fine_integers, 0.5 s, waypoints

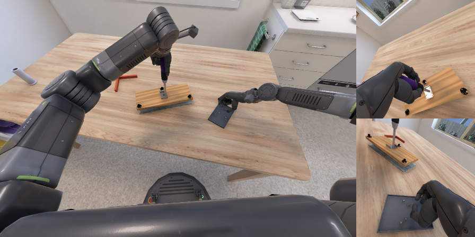R 482 -270 34, -13 28 -95, 87 49 2, 2, tips 17 35 106, 18 59 107, 6 43 74, -10 40 66, -22 39 60. L 587 19 206, -6 -4 -100, -96 -28 6, 19, tips 15 -30 123, 23 -60 124, 6 -67 124, -11 -44 56, -22 -42 51. Base. Head -3 53. Camera 109 -7 556, 53 -3 -85, -6 -100 0
48249,-26993,3434,-14510,-24746,-2586,158,1747,3453,10636,1827,5897,10737,613,4326,7427,-964,4035,6635,-2158,3936,5989,58705,1901,20605,24619,-18460,-333,1922,1527,-2954,12340,2313,-6046,12368,584,-6707,12384,-1064,-4360,5645,-2156,-4158,5060,0,0,0,-590,9224

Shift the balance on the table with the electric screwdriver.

48214,-26993,3433,-14510,-24741,-2589,121,1753,3459,10636,1814,5914,10735,606,4323,7433,-966,4077,6468,-2142,3937,5856,58617,1809,20657,24621,-18461,-351,473,1196,-4852,11724,2300,-5965,12345,574,-5374,11821,-1034,-4352,5593,-2117,-4159,5065,34,28,4,-592,9224
